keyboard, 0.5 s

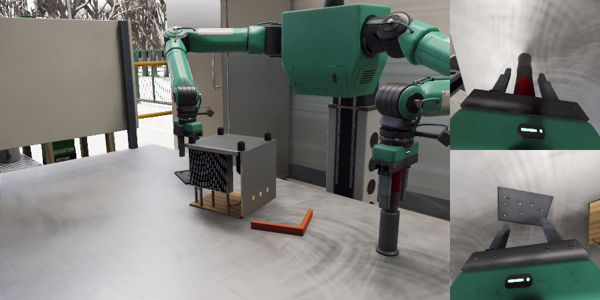R -137 353 1385, 0 100 0, 67 0 -75, 70. L 348 314 811, 0 100 0, -74 0 -67, 59. Camera 438, -1 24 97, 100 3 0

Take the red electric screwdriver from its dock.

L> a1 f1 w2
